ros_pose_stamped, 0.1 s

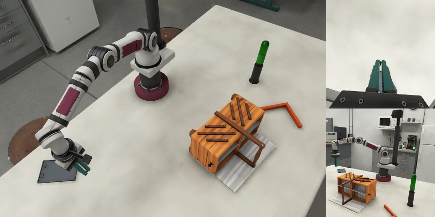R 154 -510 116, 3 10 -99, 19 -98 -9, 6. Camera 645 -603 921, -44 45 -78, 77 64 -6
pose: {position: {x: 0.1537, y: -0.5099, z: 0.1159}, orientation: {x: -0.994, y: -0.094, z: -0.022, w: 0.049}}
gripper: {position: 0.0060}

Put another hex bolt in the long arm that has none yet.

pose: {position: {x: 0.1969, y: -0.4836, z: 0.1347}, orientation: {x: -0.982, y: -0.160, z: -0.072, w: 0.075}}
gripper: {position: 0.0033}
